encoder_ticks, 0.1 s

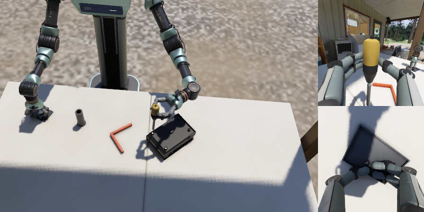R joints 32 7 60 4 -92 -107, 587 -310 763, 1 -4 -100, -23 97 -4, 5, tips 0 -12 129, 12 11 130, -12 10 130. L joints 30 31 56 120 -67 -2, 685 327 1029, 64 -77 6, -77 -64 1, 30, tips 0 23 144, 12 -24 146, -12 -24 146. Torso joints 718. Base. Camera 1479 285 2164, -59 4 -81, -3 100 7
2416,2130,2730,2092,1006,830,5,0,-12,129,12,11,130,-12,10,130,2392,2399,2682,3418,1287,2030,30,0,23,144,12,-24,146,-12,-24,146,718,0,0,2048

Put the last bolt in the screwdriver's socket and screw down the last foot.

2415,2131,2731,2093,1006,830,6,0,-12,129,12,11,131,-12,11,131,2390,2399,2685,3419,1288,2031,15,0,0,134,12,-5,139,-12,-5,140,718,0,0,2048
